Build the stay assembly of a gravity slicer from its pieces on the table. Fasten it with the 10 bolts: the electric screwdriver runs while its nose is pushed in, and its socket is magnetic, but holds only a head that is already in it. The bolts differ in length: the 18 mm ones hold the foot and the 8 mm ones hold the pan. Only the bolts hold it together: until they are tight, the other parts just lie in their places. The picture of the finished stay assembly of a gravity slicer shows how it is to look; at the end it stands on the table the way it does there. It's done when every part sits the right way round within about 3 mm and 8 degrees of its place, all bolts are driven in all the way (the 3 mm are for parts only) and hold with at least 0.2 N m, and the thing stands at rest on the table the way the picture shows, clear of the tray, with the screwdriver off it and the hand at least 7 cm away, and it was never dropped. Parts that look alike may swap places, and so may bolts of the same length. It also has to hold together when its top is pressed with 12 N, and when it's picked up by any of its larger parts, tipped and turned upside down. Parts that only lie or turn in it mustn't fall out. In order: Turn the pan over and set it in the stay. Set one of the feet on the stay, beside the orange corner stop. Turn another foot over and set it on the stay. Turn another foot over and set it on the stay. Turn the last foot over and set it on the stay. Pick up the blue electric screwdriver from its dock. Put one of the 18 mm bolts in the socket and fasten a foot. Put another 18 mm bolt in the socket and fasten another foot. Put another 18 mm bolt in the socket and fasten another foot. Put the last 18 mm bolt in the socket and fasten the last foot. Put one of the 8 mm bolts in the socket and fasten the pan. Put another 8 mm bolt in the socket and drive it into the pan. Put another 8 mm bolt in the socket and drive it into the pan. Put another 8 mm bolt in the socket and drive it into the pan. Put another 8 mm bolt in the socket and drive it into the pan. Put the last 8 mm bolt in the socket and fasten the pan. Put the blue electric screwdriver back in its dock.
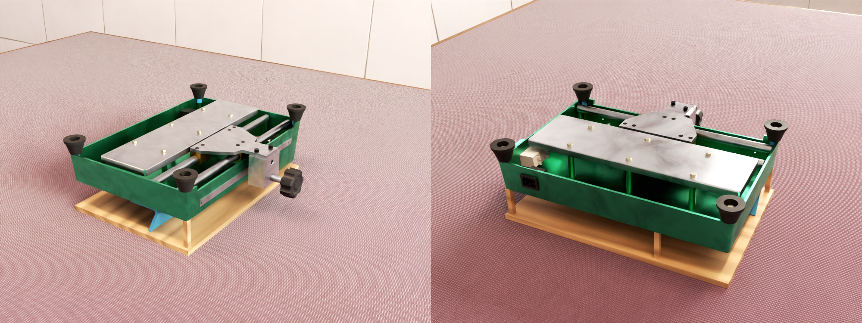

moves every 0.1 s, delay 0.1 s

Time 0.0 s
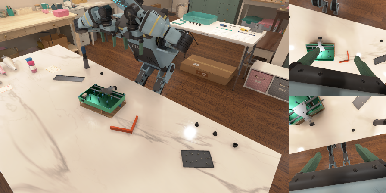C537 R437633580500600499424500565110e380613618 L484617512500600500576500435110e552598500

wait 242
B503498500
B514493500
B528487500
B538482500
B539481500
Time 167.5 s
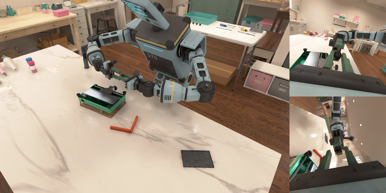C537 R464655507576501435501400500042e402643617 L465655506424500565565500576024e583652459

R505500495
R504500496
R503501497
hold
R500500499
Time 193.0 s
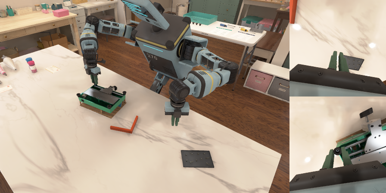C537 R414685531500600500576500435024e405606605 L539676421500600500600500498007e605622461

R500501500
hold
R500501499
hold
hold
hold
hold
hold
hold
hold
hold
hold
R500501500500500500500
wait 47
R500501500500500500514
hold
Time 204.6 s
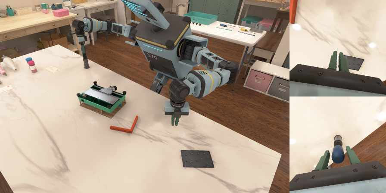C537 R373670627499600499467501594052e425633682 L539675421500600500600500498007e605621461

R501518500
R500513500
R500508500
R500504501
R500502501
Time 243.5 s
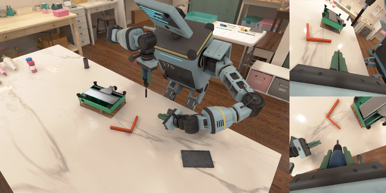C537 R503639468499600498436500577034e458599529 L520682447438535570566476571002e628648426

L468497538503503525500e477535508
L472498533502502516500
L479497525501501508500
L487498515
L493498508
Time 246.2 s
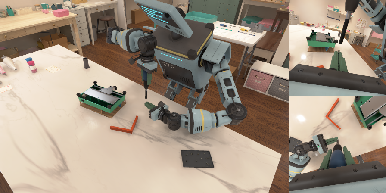C537 R503643468499600498436500577034e457600528 L503679468434506575575500566002e616664429

R500507501
R500504500 L500499500
R500503500
R500503501
R501503501
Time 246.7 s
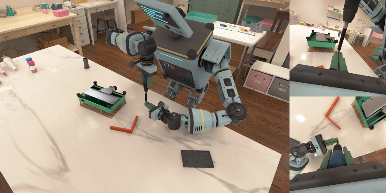C537 R503647468499600498436500577034e456603528 L503679468434506575575500566002e615664429

R501502500
R501503500
R501503500
R500504500
hold
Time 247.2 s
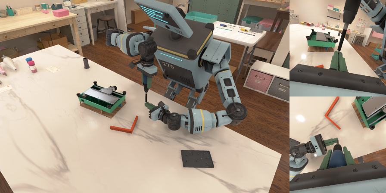C537 R503648468499600498436500577034e456603528 L503680468434507575575500566002e616664429

R500504500
R500504500
R500504500
R499505500
hold
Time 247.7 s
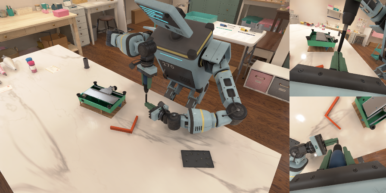C537 R503649468499600499436501577034e456604528 L503680468434507575575500566001e615664429

R499504500
hold
hold
R499501500
R499500500
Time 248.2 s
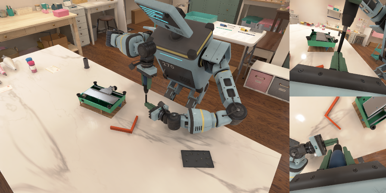C537 R503649468499600498436501577034e456604528 L503680468434507575575500566002e615664429

R499499500
R500499500
R500499500
hold
R500500500500500500500
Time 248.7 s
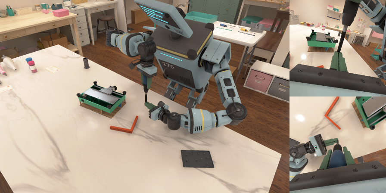C537 R503649468499600499436500577034e456604528 L503679468434507575575500566001e615664429

hold
hold
hold
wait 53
L500500500500500500514
hold
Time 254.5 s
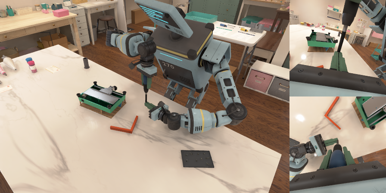C537 R503649468499600499436501577034e456604528 L503679468434507575575500566003e615664429

R500500500
hold
hold
R499495500 L502500497
R497491501 L506499493
R489487504 L514499485500499498500
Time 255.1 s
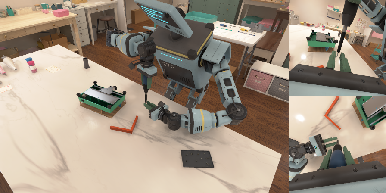C537 R503648468499600499436500577034e456604528 L503679468434506575575500566015e616664429

R480484507 L522500478499499495503
R469486510 L530501471497498488500e526473494
R460493512 L536502465496497481500
R454498512e478502526 L539503462496496477500
R451500510 L539504463495496475503
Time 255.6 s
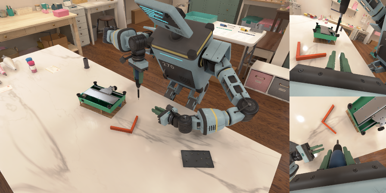C537 R490642472499600499436501577034e449602536 L517679454434521572571489569015e628653427

R451500510 L539504463494494474503
R452501511 L538504464493493474494
R453500511 L539504465493491474500
R452498512 L542505464492490474500
R454497513e490501521 L543504464492489474500
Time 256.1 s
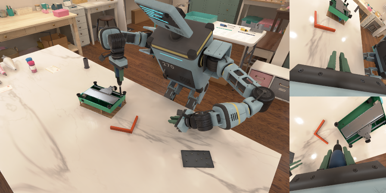C537 R463643478499600499436501577034e439606550 L538681434444558559551467580012e640638428

R454498514 L544504463491487475500e513483505
R453498513 L544504462489486476500
R452499512 L543503462489485476500
R451501512 L542504462488484477500
R450500512 L542504462487484478500
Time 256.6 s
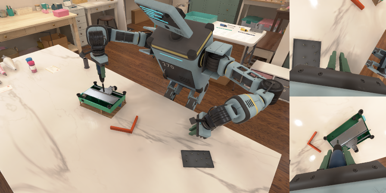C537 R437642486499600498436501577034e434607560 L562683413467588534512468594012e647631432

R451499513 L539511465486483479500
R453499512 L534522469485483481500
R453500511 L525531477487487485500
R453501511 L514536485491491490500
R460505510 L505531492495495495500
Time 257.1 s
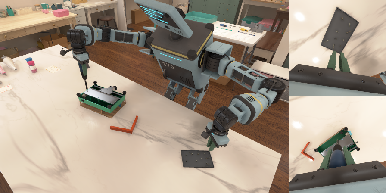C537 R410643492499600499436501577034e432609563 L582692396495600504475494597012e650631433

R469511508 L501521497e496501498
R481513505 L500510500
R489511502
R496508501
R499501500
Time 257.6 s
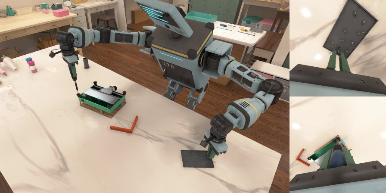C537 R395648496499600499436500577034e432611562 L583702394499600500470500595012e648632432

hold
hold
hold
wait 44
R501500500 L499501500
R501501499 L499502500
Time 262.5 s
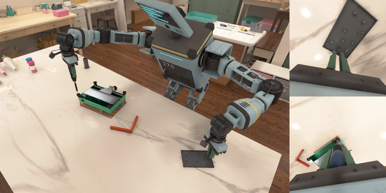C537 R394649496499600499436500577034e432612562 L583702394499600500470500595012e648632432

R501503500 L497503499
R502505501 L495503499
R502506501 L493504499499499499500
R501506500 L493504498
R501504500 L495505498
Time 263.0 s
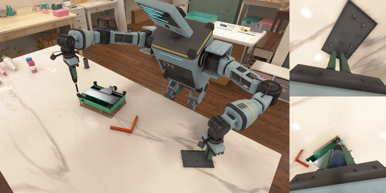C537 R395651497499600499436500577034e432613563 L580704393500600499470501595012e646632431

R500502500 L497505498
R500501500 L499504499
R500501500 L500503500
L500503500
hold
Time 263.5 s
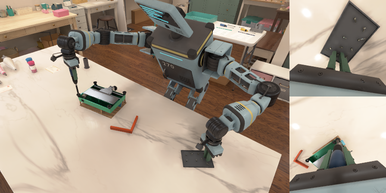C537 R395653497499600499436500577034e431614564 L579706393500600499470501595012e644633430

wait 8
R501500500
R501501500
R500502500
R499502500
R499502500
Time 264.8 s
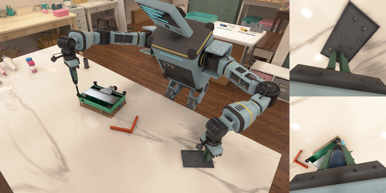C537 R395654497499600499436500577034e431614564 L579706393500600499470501595012e644633430

R500502500
R500502500
hold
R500501500
hold
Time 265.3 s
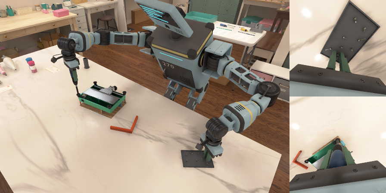C537 R395655496499600499436500577034e431615564 L579706393500600499470501595012e644633430

hold
R499499500
R500499499
R501499499
R502499500
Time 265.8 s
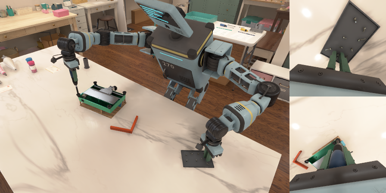C537 R395656496499600499436500577034e431615564 L579706393500600499470501595012e644633430

hold
R500498501
R499499501
hold
R499500500
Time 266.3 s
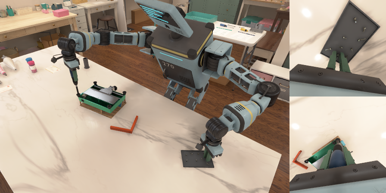C537 R395655497499600499436500577034e431615564 L579706393500600499470501595012e644633430

R499500499
hold
R501500499
R502501500
hold
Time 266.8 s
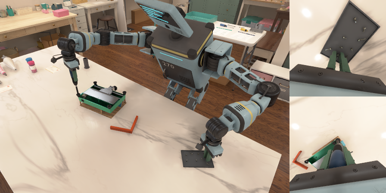C537 R395656496498600499436500577034e431615564 L579706393500600499470501595012e644633430

hold
hold
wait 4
L500501500500500500494
hold
hold
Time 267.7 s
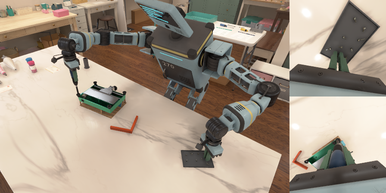C537 R395656496498600498436500577034e431615564 L579706393500600499470501595007e644633430

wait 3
L501500500
L498499499
L493499499
L493499500
L497500500
hold
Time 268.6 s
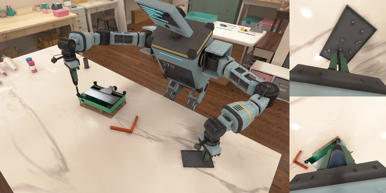C537 R395656496498600499436500577034e431615564 L577706393500600499470501595006e642634429

hold
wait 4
L500501500500500500506
hold
L500500500
hold
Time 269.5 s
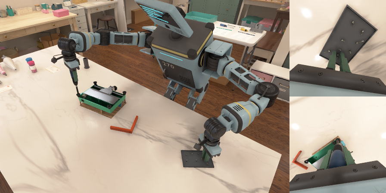C537 R395656496498600499436500577034e431615564 L577706393500600499470501595012e642634429

L500499500
L501497500
L502493500
L503489501
L505489502
L507494503
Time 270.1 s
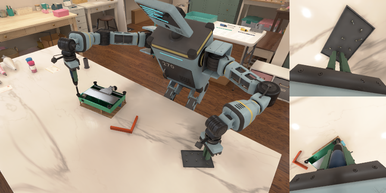C537 R395656496498600499436500577034e431615564 L578703393500600499470501595012e644633430

L507498502
hold
hold
L499500500501500500496
hold
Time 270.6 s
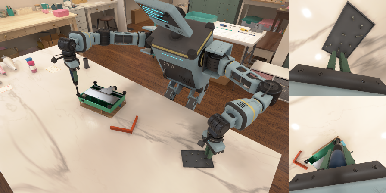C537 R395656496498600499436500577034e431615564 L580702394500600499470501595011e646632431

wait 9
L500501500
hold
L500503500500501500500
L500505499
L500507499499501500500
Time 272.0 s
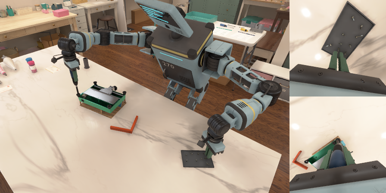C537 R395656496498600499436500577034e431615564 L580702394500600500470500595007e646633431

L500507500
L500506501
L500505500
L501504500
hold
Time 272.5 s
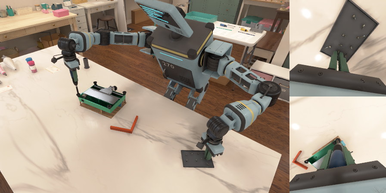C537 R395656496498600499436500577034e431615564 L580706394500600499471501596007e645633431

L500501501
hold
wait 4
L500501500501500500494
hold
L500501500500500500500
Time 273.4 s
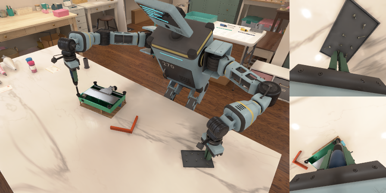C537 R395656496498600499436500577034e431615564 L580706394500600500471500596006e645634431

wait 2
R500502500
R500503500
hold
R499504500
hold
R500504500
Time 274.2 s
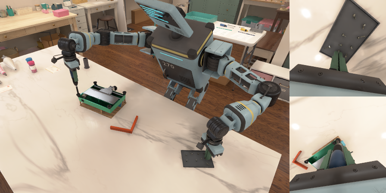C537 R395656496498600498436500577034e431615564 L580706394500600500471500596002e645634431

hold
R500504500
hold
hold
hold
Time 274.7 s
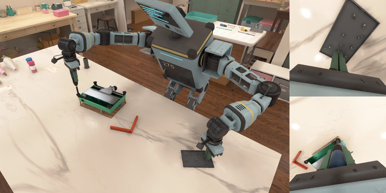C537 R395656496498600498436500577034e431615564 L580706394500600500471500596002e645634431

R500504499
hold
hold
R500504500
hold
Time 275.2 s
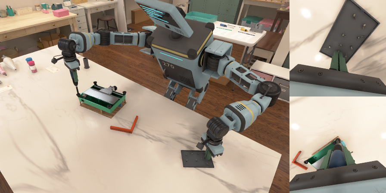C537 R395656496498600499436500577034e431615564 L580706394500600500471500596002e645634431

hold
hold
hold
hold
hold
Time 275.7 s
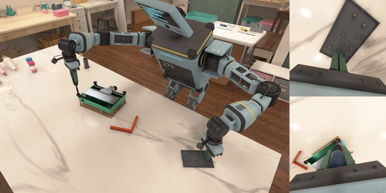C537 R395657496498600499436500577034e431616564 L580706394500600500471500596002e645634431

hold
hold
R500504500
hold
hold
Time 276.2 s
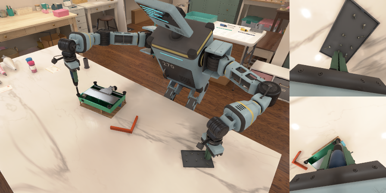C537 R395657496498600499436500577034e431616564 L580706394500600500471500596002e645634431

hold
R500504500
hold
R500504500
hold
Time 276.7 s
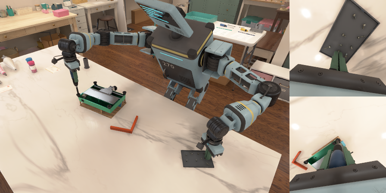C537 R395657496498600498436500577034e431616565 L580706394500600500471500596002e645634431

R500504500
hold
R500504500
hold
R500504500
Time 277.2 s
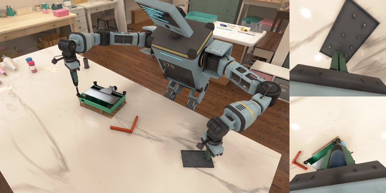C537 R395657496498600498436500577034e431616565 L580706394500600500471500596002e645634431

hold
R499505500
hold
hold
R500504500
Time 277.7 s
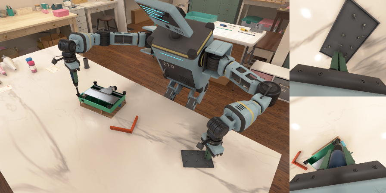C537 R395658496498600498436500577034e431616564 L580706394500600500471500596002e645634431

hold
hold
hold
hold
hold
